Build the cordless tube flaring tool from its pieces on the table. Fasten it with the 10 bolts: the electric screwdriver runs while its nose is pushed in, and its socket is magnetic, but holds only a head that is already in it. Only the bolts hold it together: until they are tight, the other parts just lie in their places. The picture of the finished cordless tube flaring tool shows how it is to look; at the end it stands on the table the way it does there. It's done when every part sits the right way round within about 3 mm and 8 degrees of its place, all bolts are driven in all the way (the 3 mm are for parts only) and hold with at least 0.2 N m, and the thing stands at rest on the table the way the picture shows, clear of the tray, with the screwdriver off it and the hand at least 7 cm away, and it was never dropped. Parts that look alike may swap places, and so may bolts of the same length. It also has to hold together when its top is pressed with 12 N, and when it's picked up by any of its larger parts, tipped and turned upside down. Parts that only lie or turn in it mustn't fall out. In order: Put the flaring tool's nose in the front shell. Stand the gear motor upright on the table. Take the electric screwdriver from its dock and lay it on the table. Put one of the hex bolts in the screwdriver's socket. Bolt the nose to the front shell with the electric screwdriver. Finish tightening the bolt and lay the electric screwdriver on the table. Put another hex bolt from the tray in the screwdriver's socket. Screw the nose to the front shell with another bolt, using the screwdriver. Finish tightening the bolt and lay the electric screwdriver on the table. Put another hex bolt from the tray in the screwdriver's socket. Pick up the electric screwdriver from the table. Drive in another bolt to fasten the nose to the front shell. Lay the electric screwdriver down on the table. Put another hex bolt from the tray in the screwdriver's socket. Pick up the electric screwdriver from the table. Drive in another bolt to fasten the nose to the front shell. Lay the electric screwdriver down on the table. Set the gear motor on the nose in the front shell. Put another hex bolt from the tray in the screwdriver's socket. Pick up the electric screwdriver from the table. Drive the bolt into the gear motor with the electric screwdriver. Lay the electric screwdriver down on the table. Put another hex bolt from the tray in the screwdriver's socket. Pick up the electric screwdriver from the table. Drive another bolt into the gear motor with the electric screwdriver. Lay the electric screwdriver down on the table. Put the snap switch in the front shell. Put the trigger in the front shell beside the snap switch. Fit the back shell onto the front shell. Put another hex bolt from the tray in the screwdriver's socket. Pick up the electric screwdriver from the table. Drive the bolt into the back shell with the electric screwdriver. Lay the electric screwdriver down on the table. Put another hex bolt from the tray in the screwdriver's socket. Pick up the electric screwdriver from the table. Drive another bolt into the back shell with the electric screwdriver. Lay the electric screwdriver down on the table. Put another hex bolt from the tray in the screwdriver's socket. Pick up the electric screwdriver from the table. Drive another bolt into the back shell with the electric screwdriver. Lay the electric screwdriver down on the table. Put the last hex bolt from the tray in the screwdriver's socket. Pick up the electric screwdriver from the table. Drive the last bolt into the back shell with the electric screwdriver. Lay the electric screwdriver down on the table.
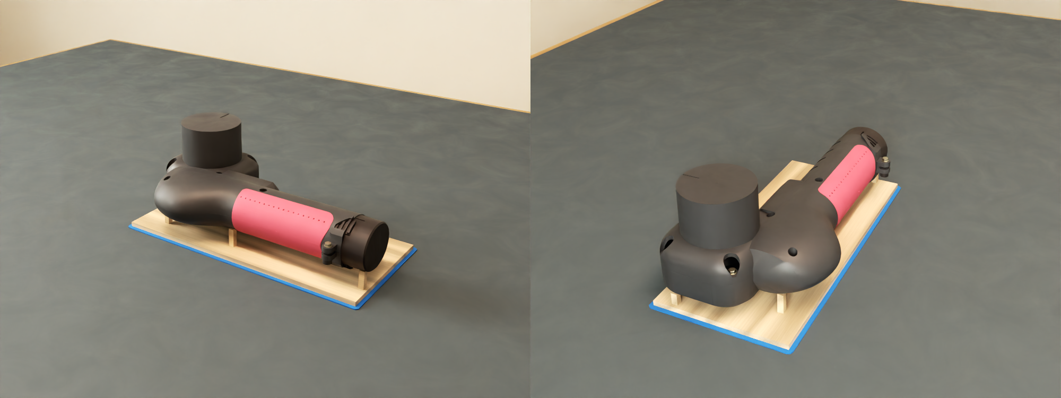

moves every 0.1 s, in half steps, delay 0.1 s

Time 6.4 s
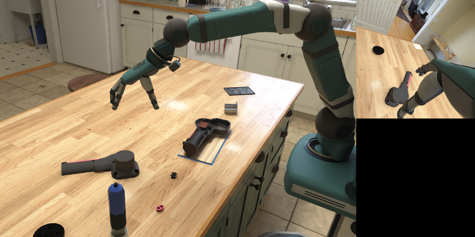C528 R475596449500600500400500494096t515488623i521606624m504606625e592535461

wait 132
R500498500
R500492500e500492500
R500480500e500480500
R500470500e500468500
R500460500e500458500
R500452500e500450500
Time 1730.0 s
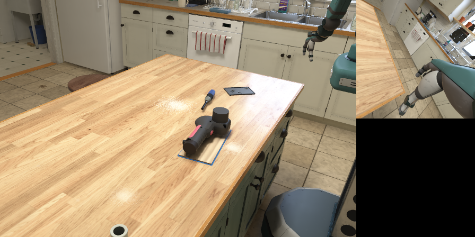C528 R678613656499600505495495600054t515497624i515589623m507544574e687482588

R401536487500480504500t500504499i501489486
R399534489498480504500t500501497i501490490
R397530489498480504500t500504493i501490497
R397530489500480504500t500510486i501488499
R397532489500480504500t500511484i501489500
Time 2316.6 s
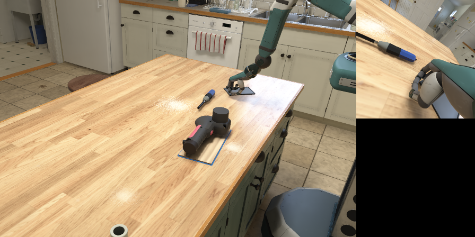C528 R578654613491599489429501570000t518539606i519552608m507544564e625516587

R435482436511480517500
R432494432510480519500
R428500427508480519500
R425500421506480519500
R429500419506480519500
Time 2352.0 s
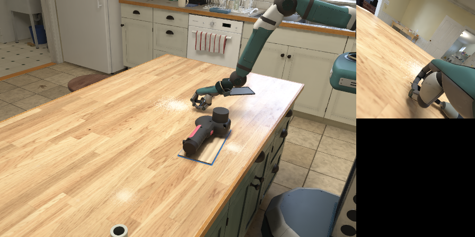C528 R530659574467594493412472538000t519540606i519552608m507544564e607536563

R502502498509498529500m500500499
R500500498508498521500
Ri501495497m500501498
R500500500
R500500500500500502500
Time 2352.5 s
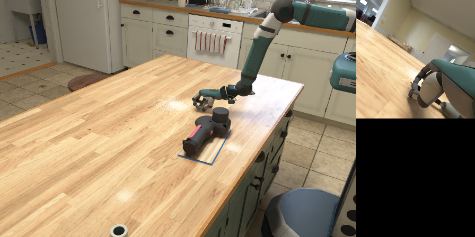C528 R530658574450587498418453534000t519540606i519552608m507545564e606542563

hold
hold
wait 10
Rt500503498
hold
hold
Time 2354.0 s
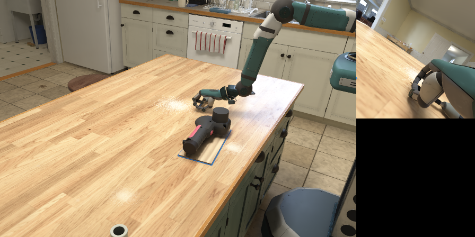C528 R530658574449586498419453534000t519540606i519552608m507545563e606543563

hold
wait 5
Rt499504498
hold
hold
hold
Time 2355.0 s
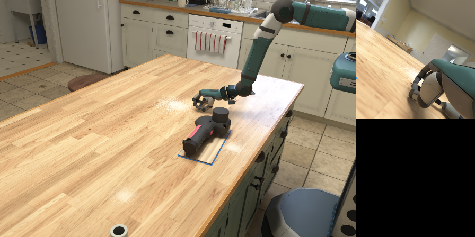C528 R530658574449586498419453534000t518539606i519552608m507545563e606543563

hold
hold
hold
hold
hold
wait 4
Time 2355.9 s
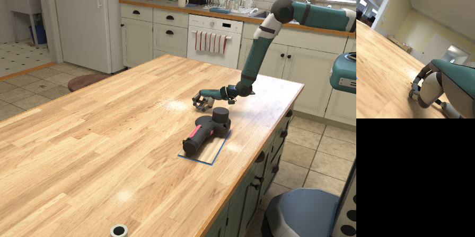C528 R530658574449586498419453534000t518539606i519551608m507545563e606543563

hold
hold
hold
hold
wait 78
Rt499503498i500497498
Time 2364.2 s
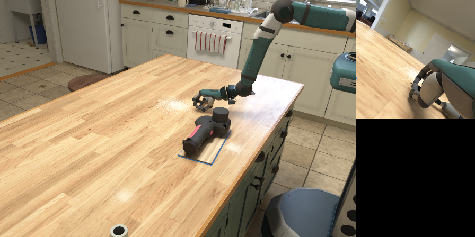C528 R530658574449586498419453534000t518539606i519551607m507545563e606543563

Rt500501499i500499499
Rt500499500i500501500
Rt500496500i500503500
Rt500494500i499505500
Rt500493501i499508500m500499505
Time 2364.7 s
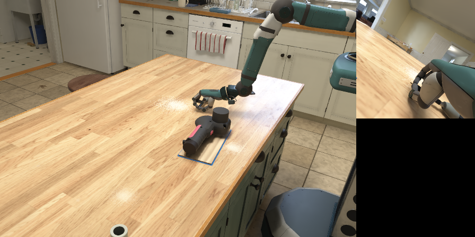C528 R530659574449586498419453534000t518537606i519553607m507545563e606543563

Rt500497500m500498507
Rm499498507
Rm499500506
Rm500500505
Rm500500502
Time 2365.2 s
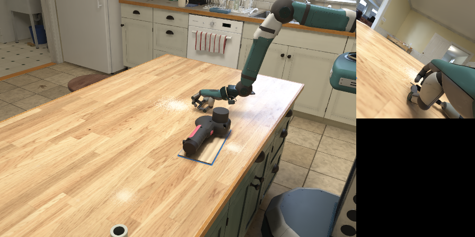C528 R530658574449586498419453534004t518533606i518561607m506543572e606543563

R504492500m500500502
R506486501
R506488501
hold
hold
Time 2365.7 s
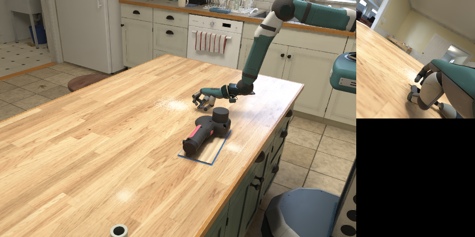C528 R531657574449586498419453534003t518533606i518561607m506543574e606541563

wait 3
R500494504
R503474510500502498500
R510458525501504494500
R520452548501506484500
R526458567502508472500
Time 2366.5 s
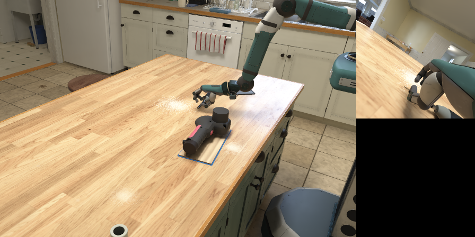C528 R532652576451587499419454535003t518533606i518561607m506543574e608536564

R531466579501508462500
R537476586500508456500
R538482590498506454500
R536484590498506456500
R529490577497504466500
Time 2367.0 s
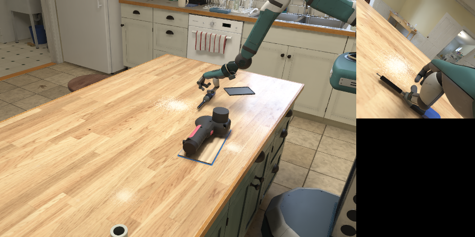C528 R541645596481598502410482541003t518533606i518561607m506543574e616520573

R525498560496504476500
R520508544497504488500
R513512529498504496500
hold
R503502506
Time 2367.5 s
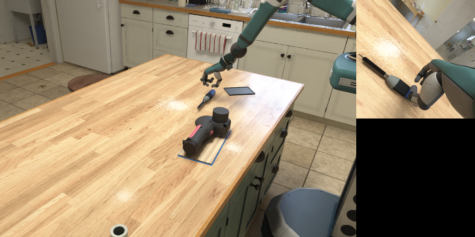C528 R548645610500600500410500544003t518533606i518561607m506543574e619519579

R502500502500500500500
hold
hold
Ri500501501
Rt500495506i499507508m500501506
Rt500481516i499521517m499505525
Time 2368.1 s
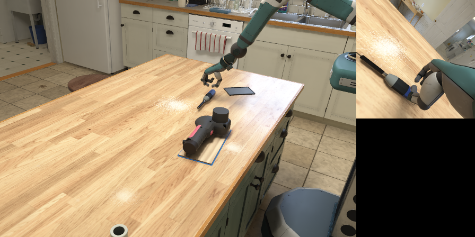C528 R548645610500600500411500545004t518533606i518561608m506543574e619519579

Rt499466518i502535516m498529545
Rt499463511i504534508m498552543
Rt498475502i506523500m499551526
Rt498487498i505510498m503536507
Rt498494498m503518500
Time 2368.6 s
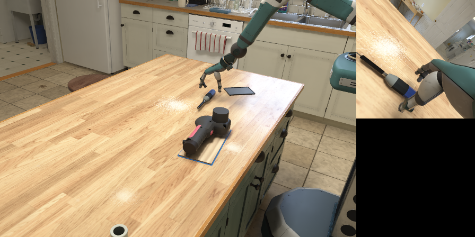C528 R548646610500600500411500545086t517494625i521602625m504588626e619519579

hold
hold
Rt500499500
hold
hold
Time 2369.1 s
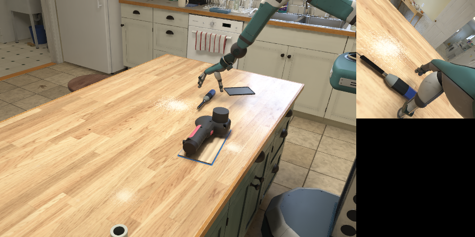C528 R548645610500600500411500545096t515488623i524604625m507606626e619519579

hold
hold
hold
hold
hold
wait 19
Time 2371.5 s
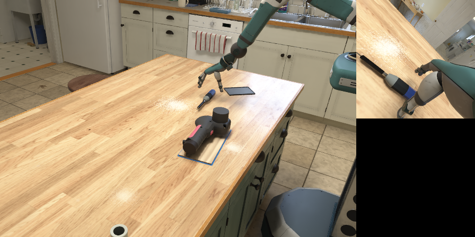C528 R548645610500600500411500545096t515488623i524604625m507606626e619519579

hold
hold
hold
hold
hold
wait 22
